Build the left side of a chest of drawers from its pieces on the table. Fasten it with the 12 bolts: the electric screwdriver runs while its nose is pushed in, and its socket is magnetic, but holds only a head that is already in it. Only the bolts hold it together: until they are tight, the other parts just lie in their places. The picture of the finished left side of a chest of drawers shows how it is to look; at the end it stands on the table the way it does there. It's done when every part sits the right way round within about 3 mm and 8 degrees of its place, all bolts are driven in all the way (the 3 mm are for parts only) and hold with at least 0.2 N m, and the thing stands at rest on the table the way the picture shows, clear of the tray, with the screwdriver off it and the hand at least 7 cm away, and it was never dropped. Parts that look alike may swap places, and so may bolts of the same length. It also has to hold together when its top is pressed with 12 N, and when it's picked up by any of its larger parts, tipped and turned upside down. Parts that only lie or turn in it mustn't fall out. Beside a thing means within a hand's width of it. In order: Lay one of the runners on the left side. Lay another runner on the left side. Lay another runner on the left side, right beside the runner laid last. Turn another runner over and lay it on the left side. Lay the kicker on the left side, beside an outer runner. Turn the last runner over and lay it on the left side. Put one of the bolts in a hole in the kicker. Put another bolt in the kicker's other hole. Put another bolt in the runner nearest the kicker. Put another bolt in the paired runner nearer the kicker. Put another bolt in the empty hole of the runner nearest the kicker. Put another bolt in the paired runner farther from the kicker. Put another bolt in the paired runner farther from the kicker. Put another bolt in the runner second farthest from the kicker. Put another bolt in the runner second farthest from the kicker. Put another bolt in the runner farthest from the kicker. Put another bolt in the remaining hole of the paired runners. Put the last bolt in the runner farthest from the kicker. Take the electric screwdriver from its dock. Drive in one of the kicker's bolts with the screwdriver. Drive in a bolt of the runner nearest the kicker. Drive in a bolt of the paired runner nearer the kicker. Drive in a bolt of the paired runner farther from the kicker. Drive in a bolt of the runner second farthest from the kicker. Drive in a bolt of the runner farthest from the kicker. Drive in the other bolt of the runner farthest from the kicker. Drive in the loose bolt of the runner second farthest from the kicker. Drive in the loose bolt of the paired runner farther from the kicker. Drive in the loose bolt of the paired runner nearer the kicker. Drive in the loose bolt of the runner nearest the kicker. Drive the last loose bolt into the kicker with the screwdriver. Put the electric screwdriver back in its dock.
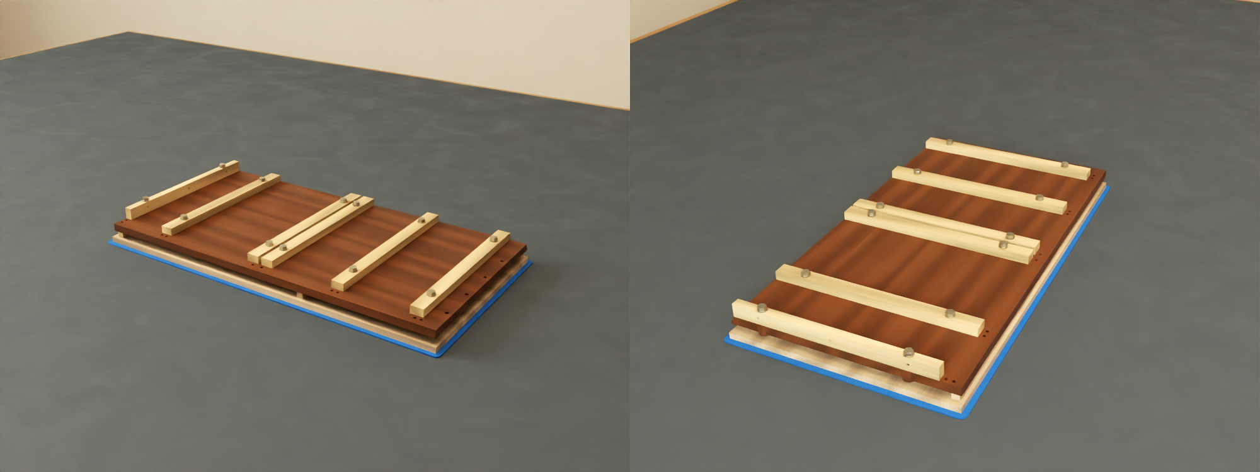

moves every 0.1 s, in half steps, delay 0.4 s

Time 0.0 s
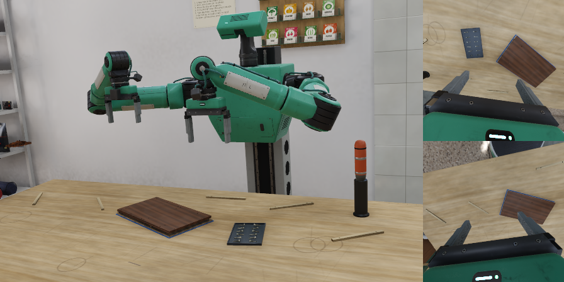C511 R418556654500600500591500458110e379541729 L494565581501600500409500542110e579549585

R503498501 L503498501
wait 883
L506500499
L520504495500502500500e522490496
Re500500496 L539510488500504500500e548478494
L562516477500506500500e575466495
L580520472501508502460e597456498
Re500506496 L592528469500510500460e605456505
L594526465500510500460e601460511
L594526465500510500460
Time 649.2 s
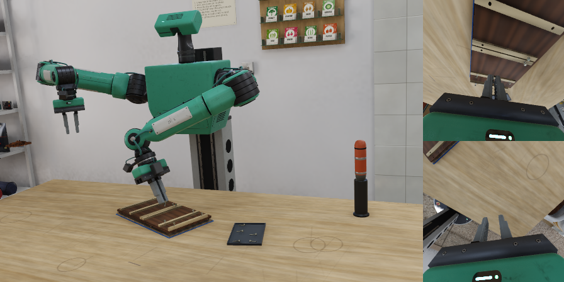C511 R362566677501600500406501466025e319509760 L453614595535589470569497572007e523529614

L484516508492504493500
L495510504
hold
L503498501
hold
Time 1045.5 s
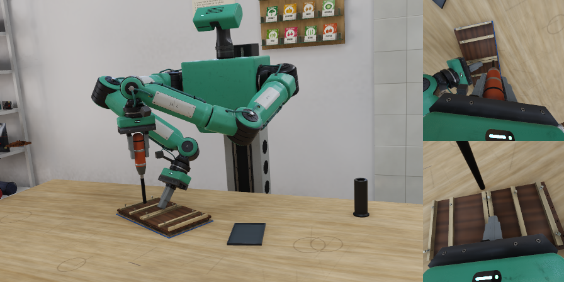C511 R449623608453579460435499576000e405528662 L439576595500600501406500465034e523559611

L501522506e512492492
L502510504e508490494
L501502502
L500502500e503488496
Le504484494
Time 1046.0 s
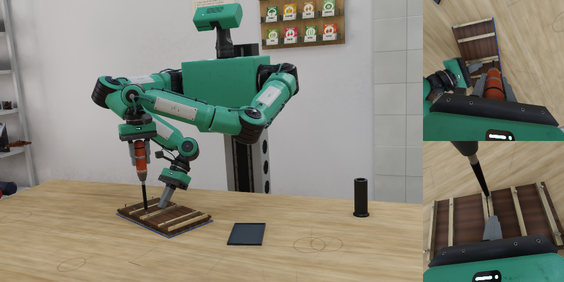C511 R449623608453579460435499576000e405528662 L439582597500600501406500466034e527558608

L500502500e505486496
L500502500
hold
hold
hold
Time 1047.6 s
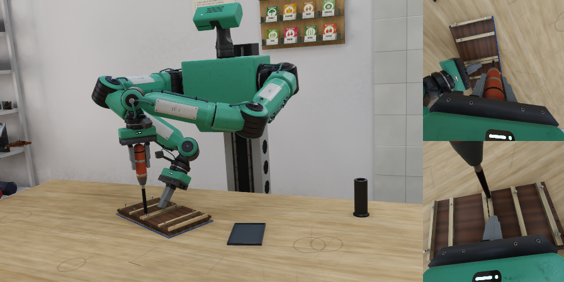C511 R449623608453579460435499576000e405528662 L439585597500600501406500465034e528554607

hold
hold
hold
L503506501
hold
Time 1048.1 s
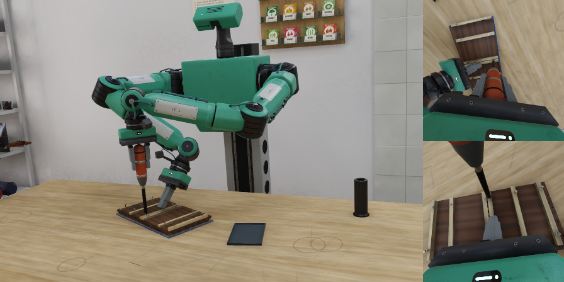C511 R449623608453579460435499576000e405528662 L439586597500600501406500465034e528554607

hold
hold
L501506502
hold
hold
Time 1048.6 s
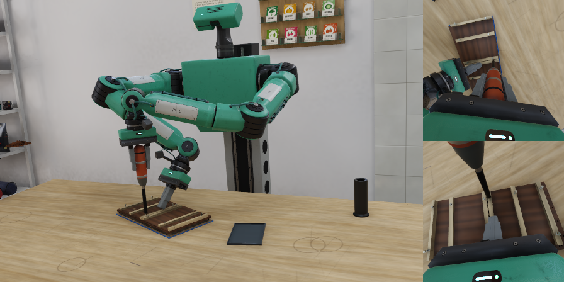C511 R449623608453579460435499576000e405528662 L439586597500600501406500466034e529555607

hold
hold
L501506502
hold
hold
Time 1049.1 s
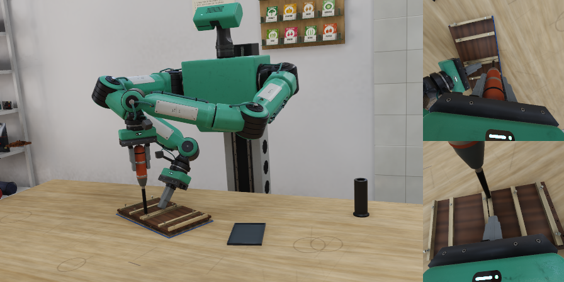C511 R449623608453579460435499576000e405528662 L439586597500600501406500465034e529555607

hold
L503506501
hold
hold
L501506502
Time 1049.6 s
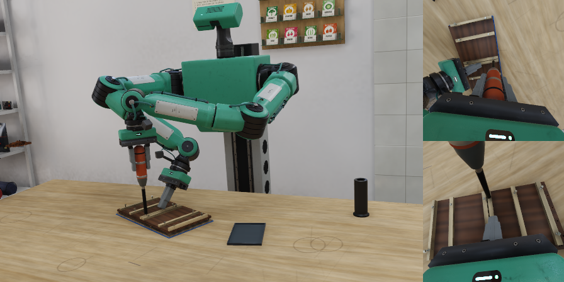C511 R449623608453579460435499576000e405528662 L439587597500600501406500465034e528555607

hold
hold
hold
hold
L501506502
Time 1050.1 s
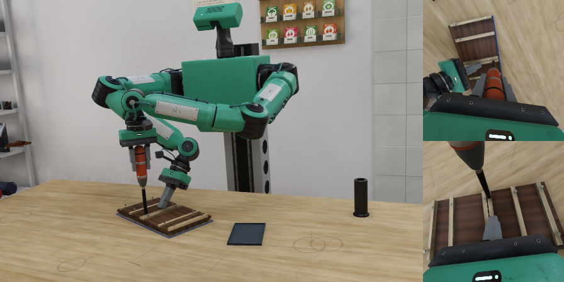C511 R449623608453579460435499576000e405528662 L439587597499600501406500465034e529555607

hold
hold
hold
hold
hold
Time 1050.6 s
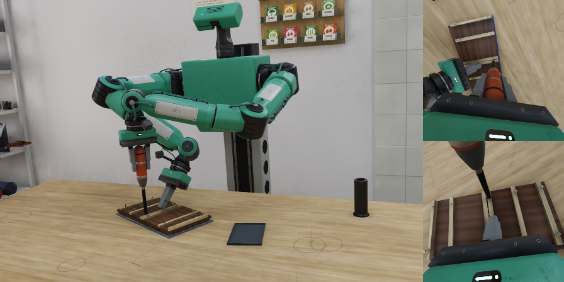C511 R449623608453579460435499576000e405528662 L439587597500600501406500465034e529555607

Le450618566
hold
hold
L502504499
hold
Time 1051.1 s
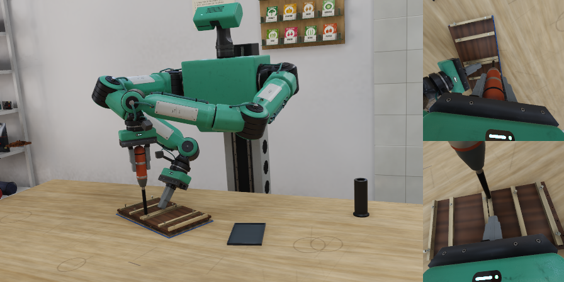C511 R449623608453579460435499576000e405528662 L439587597500600501406500465034e529555607

hold
L501506502
hold
hold
hold
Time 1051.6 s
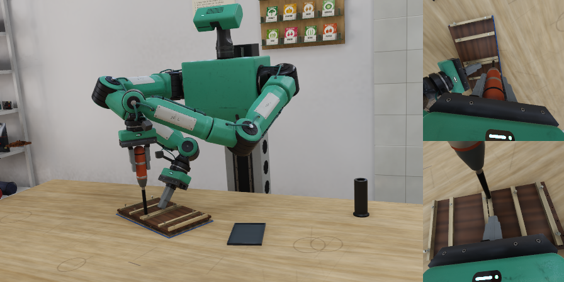C511 R449623608453579460435499576000e405528662 L439587597500600501406500465034e522569615

hold
L501506502
hold
hold
hold
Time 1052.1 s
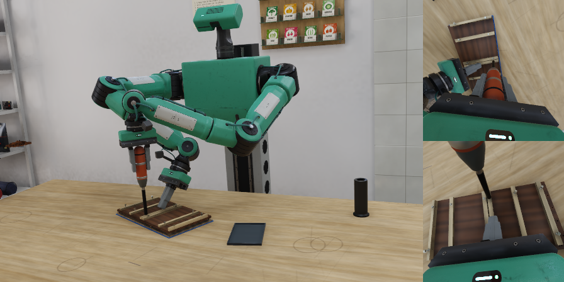C511 R449623608453579460435499576000e405528662 L439587597500600501406500465034e522570615

L501506502
hold
hold
hold
hold
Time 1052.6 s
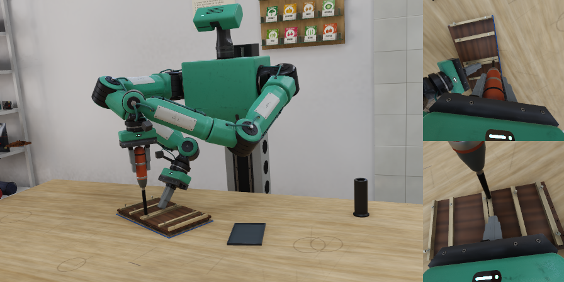C511 R449623608453579460435499576000e405528662 L439587597500600501406500465034e522570615

L501506502
hold
hold
hold
hold
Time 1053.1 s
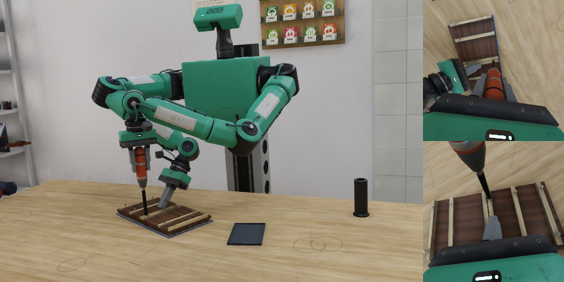C511 R449623608453579460435499576000e405528662 L439588597500600501406500465034e522570615

L502506499
hold
L501506502
hold
hold
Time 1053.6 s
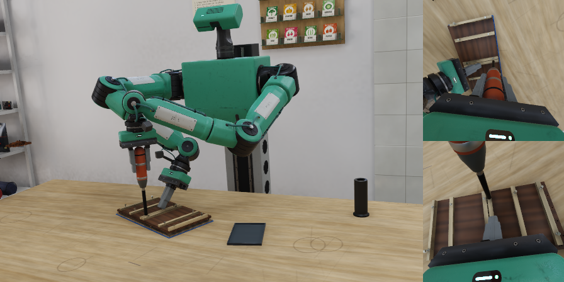C511 R449623608453579460435499576000e405528662 L439588597500600500406500465034e522570615

hold
hold
hold
hold
hold
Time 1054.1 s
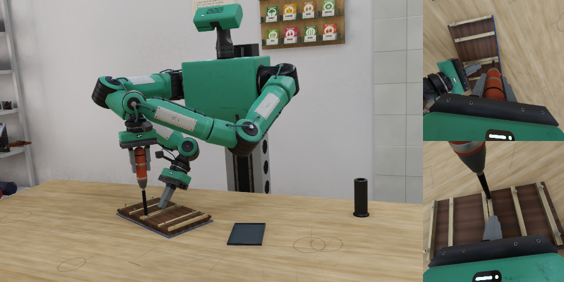C511 R449623608453579460435499576000e405528662 L439588597500600501406500465034e522570615

hold
hold
hold
hold
hold
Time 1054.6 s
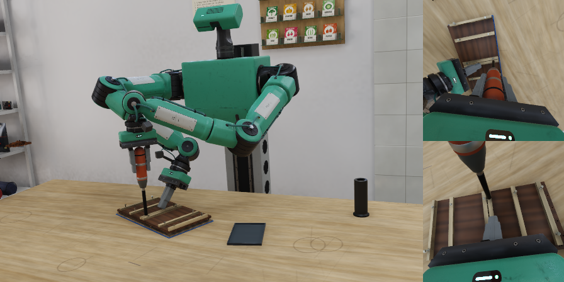C511 R449623608453579460435499576000e405528662 L439588597500600501406500465034e522570615

hold
hold
hold
hold
hold
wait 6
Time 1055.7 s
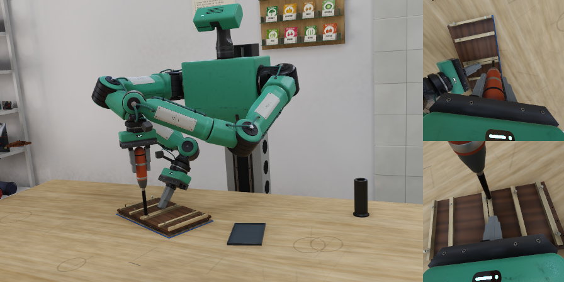C511 R449623608453579460435499576000e405528662 L439588597500600501406500465034e522570615

hold
hold
hold
hold
hold
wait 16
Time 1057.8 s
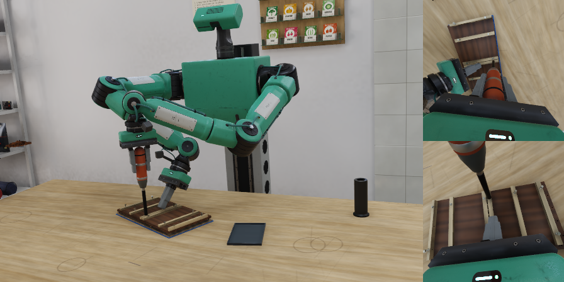C511 R449623608453579460435499576000e405528662 L439588597500600501406500465034e522570615

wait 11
R500502500
hold
hold
hold
hold
hold
hold
hold
hold
hold
hold
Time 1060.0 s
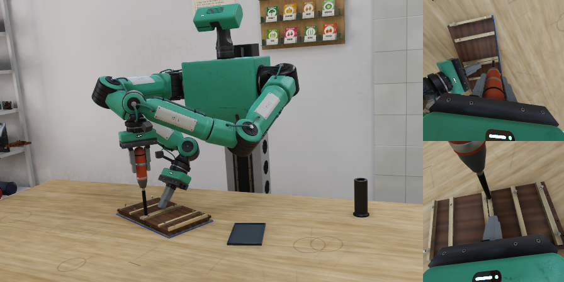C511 R449623608453579460435499576000e405528662 L439588597500600501406500465034e522570615

hold
hold
hold
hold
hold
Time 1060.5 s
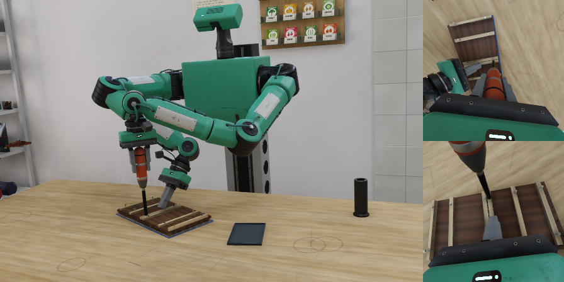C511 R449623608453579460435499576000e405528662 L439588597500600501406500465034e522570615

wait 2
R500500500 L501502502
R501488502 L501490502
R495476507 L499474503e500476491
R480476527 L491456513e496456487
R467484547 L482440527e485444487
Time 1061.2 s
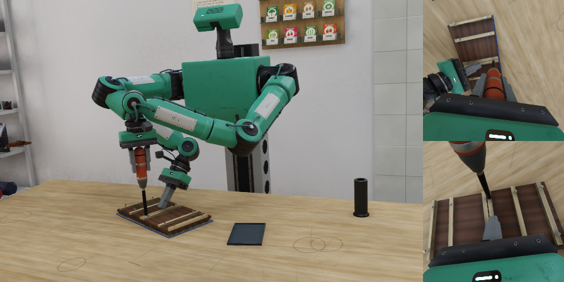C511 R449623608453579460435499576000e405528662 L439588597500600501406500465034e522570615

R463498556 L466452541500502500500e475442494
R464508549 L456468548e471446501
R476514529 L465484537e476462505
R490514512 L480492523501500502500
R499510503 L494496512e495490503
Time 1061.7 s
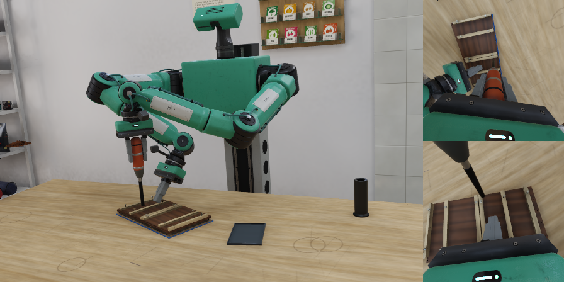C511 R444619615453579460435499576000e400524665 L435579601500600501406500466034e521562613

R500506500 L502498504
R500504500 L503496501
R501506502
hold
hold
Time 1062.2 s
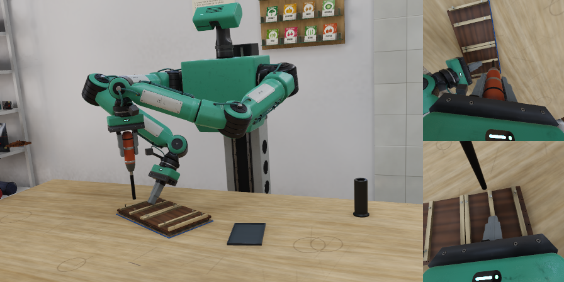C511 R439623620453579460435499576000e395525669 L428576608500600501406500466034e516554613

hold
hold
hold
hold
hold
hold
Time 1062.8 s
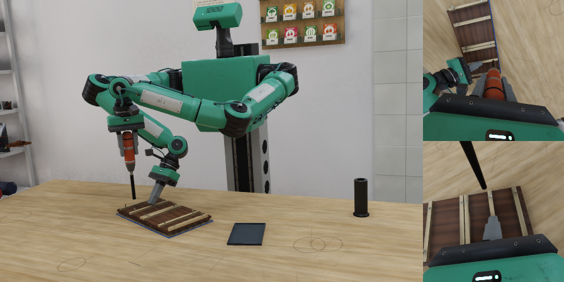C511 R439623620453579460435499576000e395525669 L428576608500600501406500466034e516553613

hold
hold
hold
hold
hold
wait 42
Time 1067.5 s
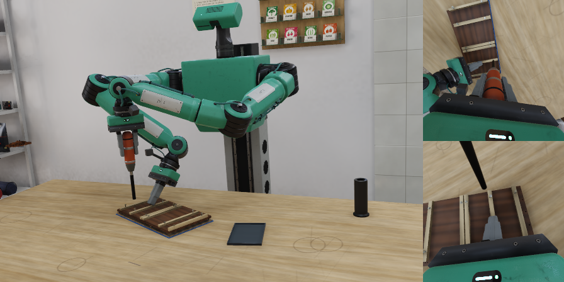C511 R439623620453579460435499576000e395525669 L428576608500600501406500466034e516553613

hold
hold
hold
hold
hold
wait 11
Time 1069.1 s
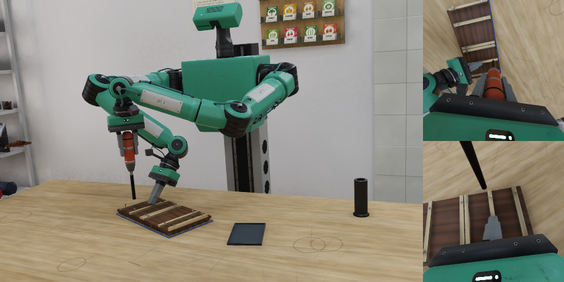C511 R439623620453579460435499576000e395525669 L428576608500600501406500466034e516553613

hold
hold
hold
L501500502
L500510504e503494496
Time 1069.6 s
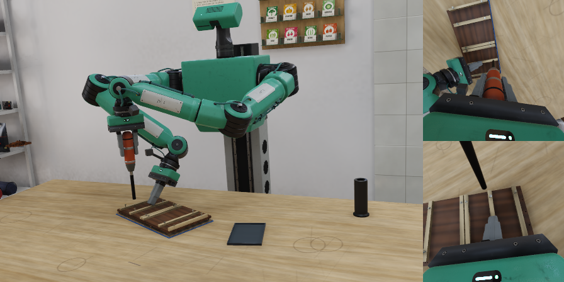C511 R439623620453579460435499576000e395525669 L428576608500600501406500466034e516553613

L499522507e507490492
L498528510e509490491
L498526510e505490493
L500516504e505488496
L503506501
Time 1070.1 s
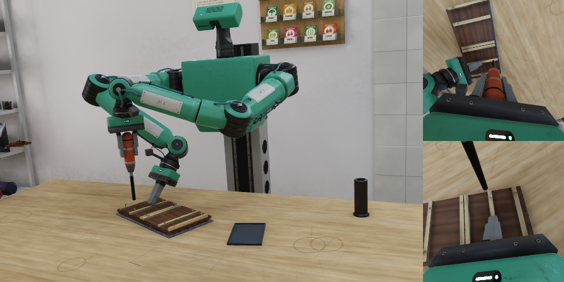C511 R439623620453579460435499576000e395525669 L428578608500600501406500466034e516553613

L504502500e505488496
L503502501
L503500501
L503500501
L504498500
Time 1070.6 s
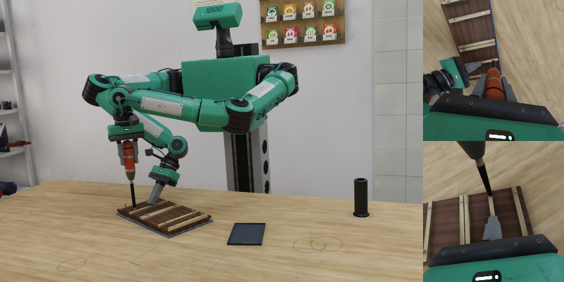C511 R439623620453579460435499576000e395525669 L427584609500600501406500466034e518551611

L504498500
hold
hold
hold
hold
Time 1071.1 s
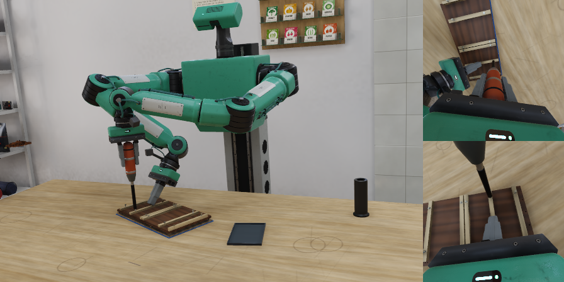C511 R439623620453579460435499576000e395525669 L428585609500600501406500466034e519550611

hold
hold
hold
hold
hold
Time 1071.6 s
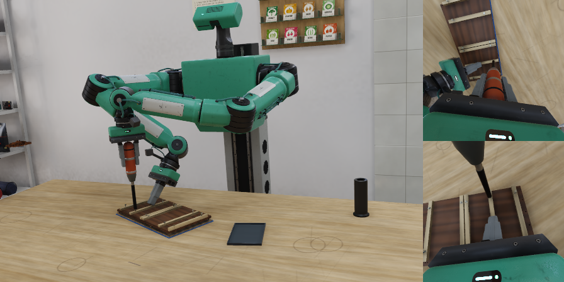C511 R439623620453579460435499576000e395525669 L428585609500600501406500466034e519550610

L501502502
L501504502
hold
L501506502
hold
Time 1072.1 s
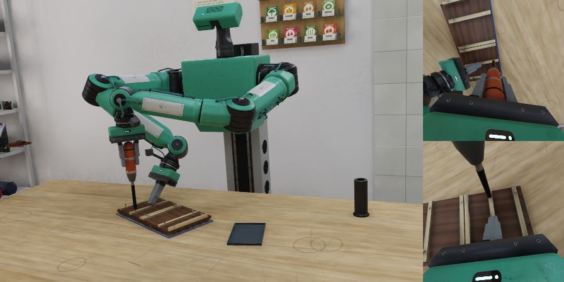C511 R439623620453579460435499576000e395525669 L428585609500600501406500466034e519550610

hold
L502506499
hold
hold
L501506502
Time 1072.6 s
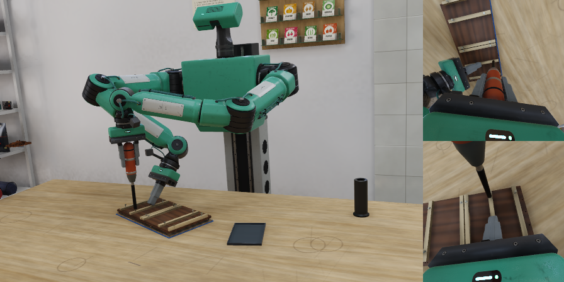C511 R439623620453579460435499576000e395525669 L428586609500600501406500466034e519550611

hold
hold
L501506502
hold
hold
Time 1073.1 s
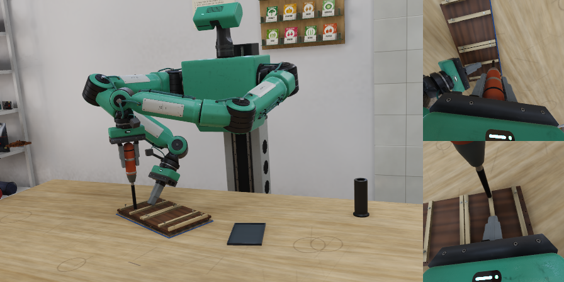C511 R439623620453579460435499576000e395526669 L428586609500600501406500466034e519551611

L503508501
hold
hold
hold
hold
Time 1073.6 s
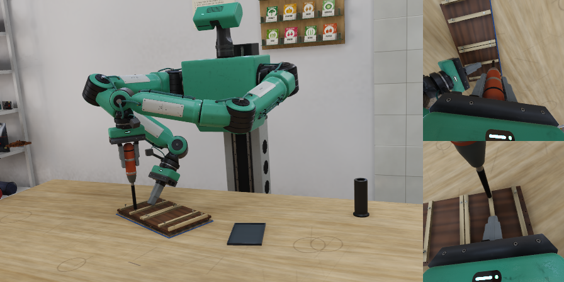C511 R439623620453579460435499576000e395526669 L428586609500600501406500466034e519551611

hold
hold
L500508500
hold
L501506502
